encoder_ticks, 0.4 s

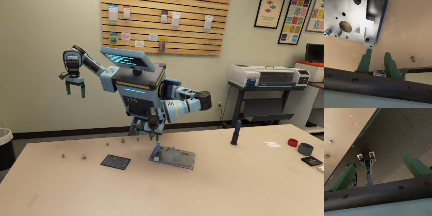R joints 10 128 36 116 126 -83 43, 415 -311 292, 0 0 -100, 0 -100 0, 110. L joints 137 55 -119 123 -72 79 -112, 361 251 74, -32 -3 -95, 11 -99 -1, 30. Torso joints 351. Base. Camera 1358 619 731, -88 -29 -38, -34 94 7
2166,3507,2460,3371,3483,1104,2536,110,3603,2676,700,3446,1225,2951,769,30,351,0,0,2048

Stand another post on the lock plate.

2162,3507,2458,3373,3481,1108,2536,110,3597,2501,742,3401,1219,2894,893,30,353,0,0,2048
